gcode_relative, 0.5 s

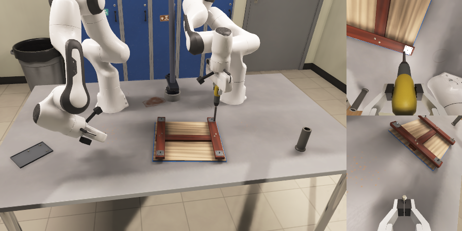R 473 -379 867, -26 73 -64, 81 52 27, 2. L 324 163 976, 0 2 -100, -99 -17 0, 34. Camera 1417 -241 1576, -82 14 -55, 16 99 2

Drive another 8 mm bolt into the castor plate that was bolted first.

T1 G91 G1 X10.6 Y108.9 Z19.6 A11.1 B14.4 C-4.1 S0.2
T2 G91 G1 X0.8 Y-1.1 Z-0.4 A0.0 B0.0 C0.0 S0.3
